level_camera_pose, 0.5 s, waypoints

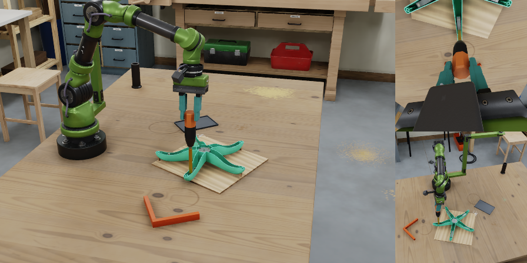R -26 585 1316, -4 99 -13, 97 0 -24, 31. Camera 809, 0 44 90, 100 1 0
R494646579496599487597500476031

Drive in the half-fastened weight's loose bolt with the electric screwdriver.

R493647579496599487597500476021
